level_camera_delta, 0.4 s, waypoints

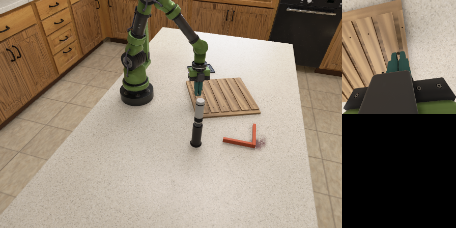R 136 704 968, 2 99 -14, -99 0 -13, 6. Camera 772, 1 66 75, 100 -1 0

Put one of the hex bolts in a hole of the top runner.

R488522453479499498494
